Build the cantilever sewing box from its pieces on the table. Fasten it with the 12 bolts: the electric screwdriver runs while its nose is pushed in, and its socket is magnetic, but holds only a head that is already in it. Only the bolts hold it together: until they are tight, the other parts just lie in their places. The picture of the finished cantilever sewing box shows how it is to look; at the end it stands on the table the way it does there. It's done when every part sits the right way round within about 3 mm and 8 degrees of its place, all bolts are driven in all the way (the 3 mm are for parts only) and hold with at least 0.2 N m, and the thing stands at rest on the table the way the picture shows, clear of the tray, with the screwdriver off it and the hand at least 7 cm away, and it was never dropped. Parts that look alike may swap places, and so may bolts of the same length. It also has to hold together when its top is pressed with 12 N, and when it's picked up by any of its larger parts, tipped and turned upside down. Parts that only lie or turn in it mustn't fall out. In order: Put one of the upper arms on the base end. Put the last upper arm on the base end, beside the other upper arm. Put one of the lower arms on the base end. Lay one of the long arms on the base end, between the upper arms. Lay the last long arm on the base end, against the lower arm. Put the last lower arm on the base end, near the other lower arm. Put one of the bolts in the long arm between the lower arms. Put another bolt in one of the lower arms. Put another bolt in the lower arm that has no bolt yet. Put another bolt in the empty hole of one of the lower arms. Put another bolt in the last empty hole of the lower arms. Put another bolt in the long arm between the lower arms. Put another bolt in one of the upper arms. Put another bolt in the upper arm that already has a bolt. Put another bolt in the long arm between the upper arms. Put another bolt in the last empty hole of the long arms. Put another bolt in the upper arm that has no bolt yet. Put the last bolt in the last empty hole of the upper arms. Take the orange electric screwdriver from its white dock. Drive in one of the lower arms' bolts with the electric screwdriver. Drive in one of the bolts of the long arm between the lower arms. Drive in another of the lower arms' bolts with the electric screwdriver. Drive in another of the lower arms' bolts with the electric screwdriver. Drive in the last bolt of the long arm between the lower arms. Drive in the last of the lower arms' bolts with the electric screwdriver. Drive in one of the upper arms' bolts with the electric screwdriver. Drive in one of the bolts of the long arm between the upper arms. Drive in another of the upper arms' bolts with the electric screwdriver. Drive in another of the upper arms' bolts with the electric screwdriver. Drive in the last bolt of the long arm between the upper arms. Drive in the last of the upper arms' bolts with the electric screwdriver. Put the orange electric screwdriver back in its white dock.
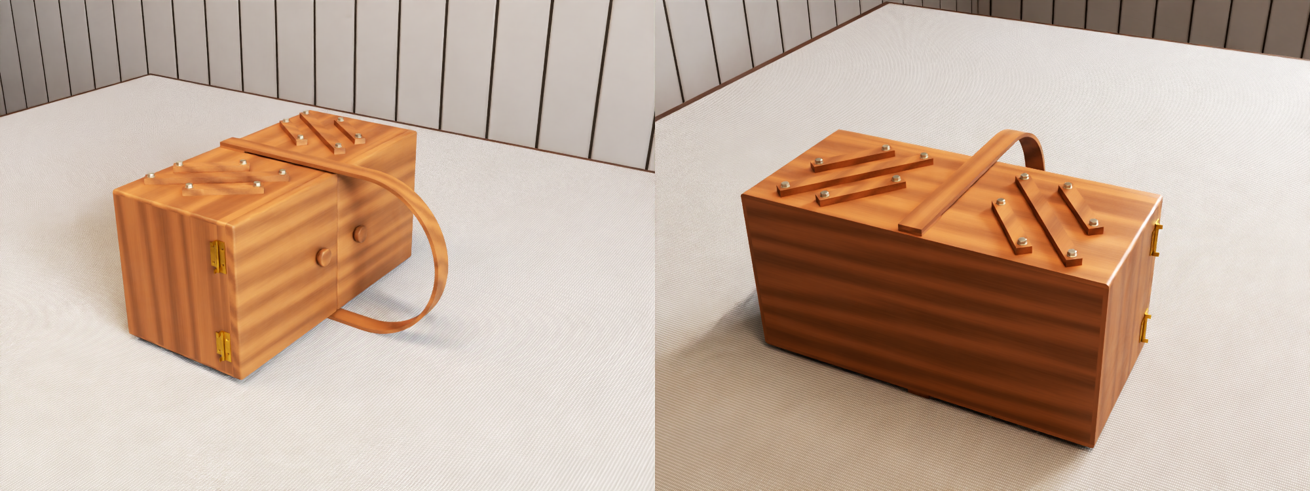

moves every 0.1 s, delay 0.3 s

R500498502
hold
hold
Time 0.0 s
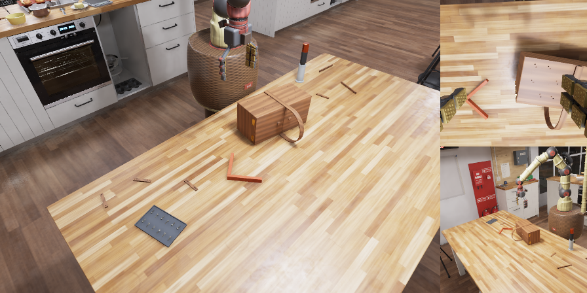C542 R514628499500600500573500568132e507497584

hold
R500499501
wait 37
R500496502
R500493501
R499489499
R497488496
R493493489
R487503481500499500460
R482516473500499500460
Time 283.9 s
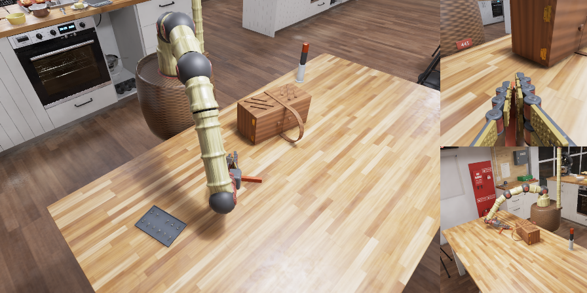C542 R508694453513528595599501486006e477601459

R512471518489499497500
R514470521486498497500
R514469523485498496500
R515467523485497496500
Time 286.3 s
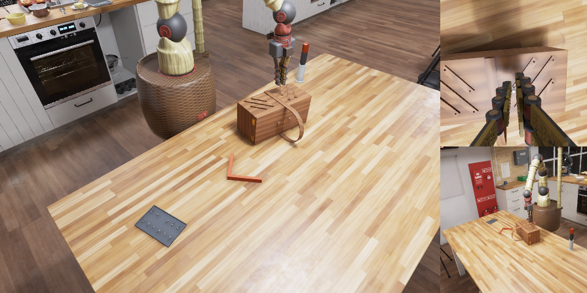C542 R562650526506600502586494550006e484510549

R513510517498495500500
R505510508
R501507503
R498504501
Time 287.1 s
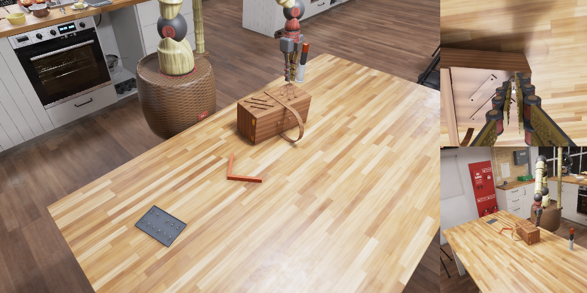C542 R573655541506599492579500562006e494514557

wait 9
R497499501
R496500502
R495501502
R496502501
R498502501
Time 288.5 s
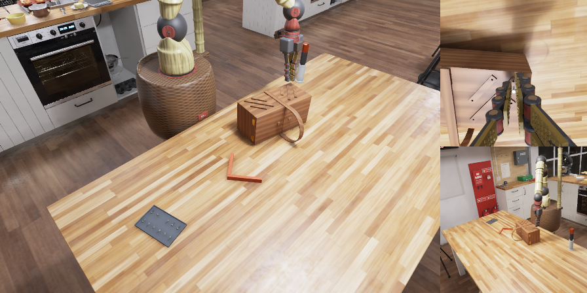C542 R573655541506599492579500562006e494514557

R499501501
R499501501
R498501501
R498501500
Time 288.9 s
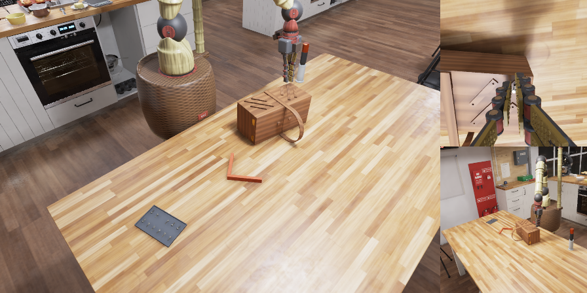C542 R572657542506599492579501562006e494514557

R499500500
R499501500
hold
R499498500
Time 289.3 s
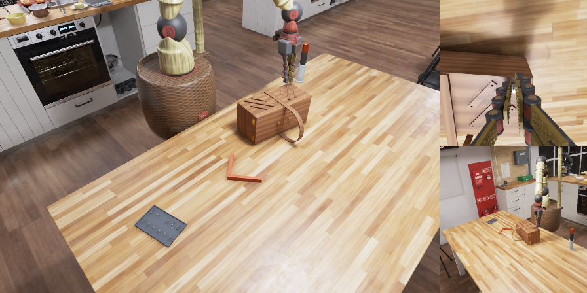C542 R572658542506599492579501562006e495515557

hold
hold
hold
hold
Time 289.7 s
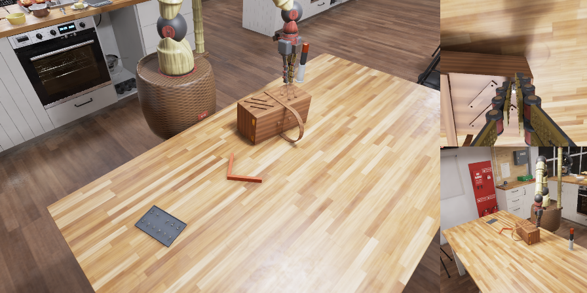C542 R572658542506599492579501562006e495515557

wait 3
R498497500
R498496500
hold
hold
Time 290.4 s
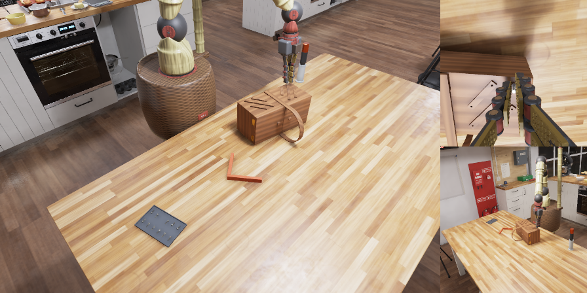C542 R572658542506599492579501562006e495515557

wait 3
R499498500
hold
R499499499
R499499499
hold
R499499500
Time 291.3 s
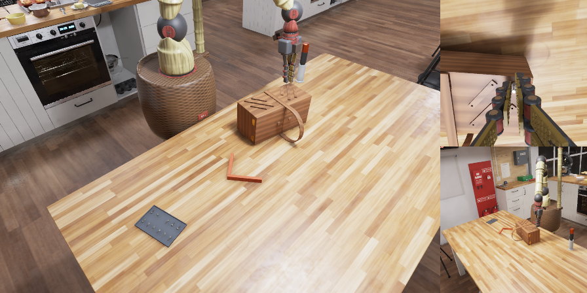C542 R572657542506599492579500562006e495515557

hold
R499500500
R500500500
R499501500
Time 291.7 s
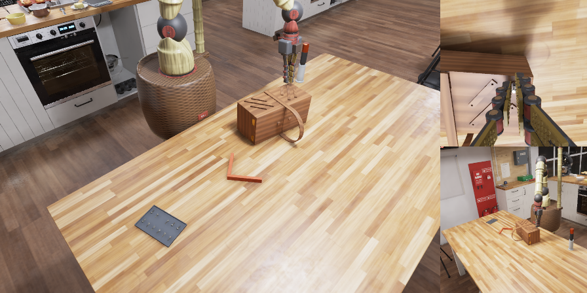C542 R572658542506599492579500562006e495515557

R499501500
hold
R499501500
hold
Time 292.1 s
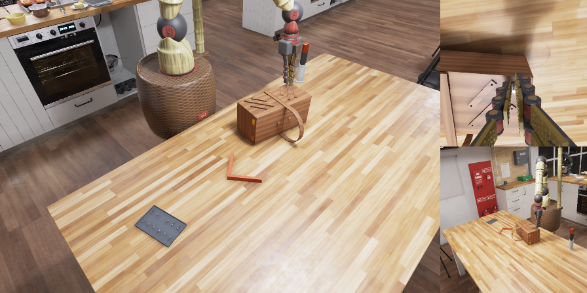C542 R573658542506600492579501562006e496515557

R499500500
R498500500
R498501500
R499501500
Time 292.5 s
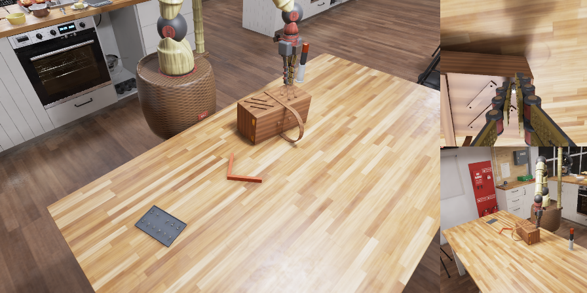C542 R573659542506600492579501562006e496516557

R499501500
hold
R499498500
hold
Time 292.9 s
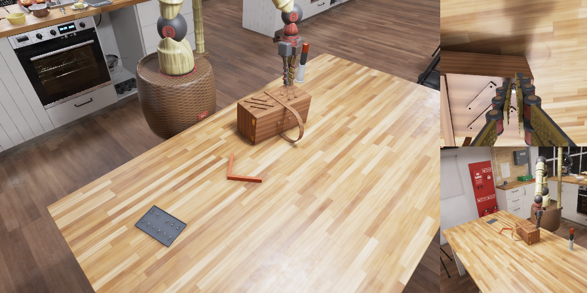C542 R573660542506599492579500562006e496516557

hold
hold
hold
hold
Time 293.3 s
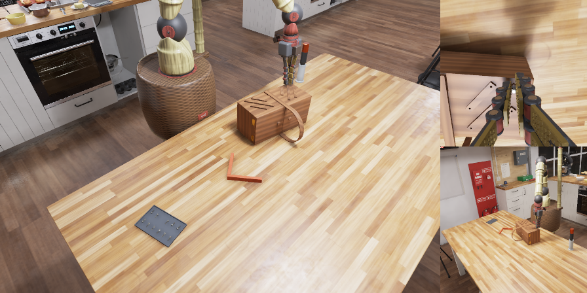C542 R573660542506600492579501562006e497516557

R498498500500500500514
R498498500499500499506
hold
R498499500500500500500
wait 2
R499498500
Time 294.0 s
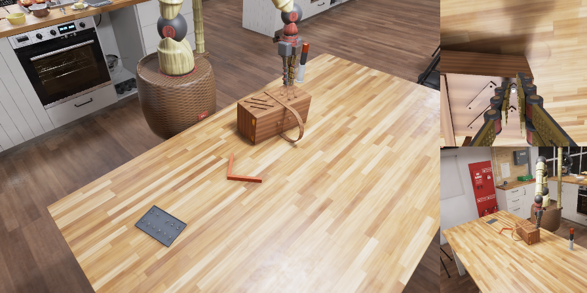C542 R572660542506599491579501562014e496516557

hold
hold
hold
hold
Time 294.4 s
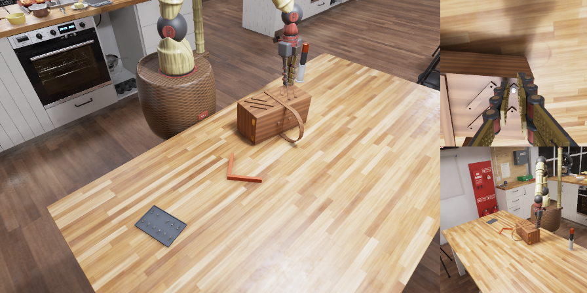C542 R573660542506599491579501562012e496516557

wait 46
R499495501
R499491500
R497487498
R494484493500502499500
R488484484500504500500
R480486475501505500505
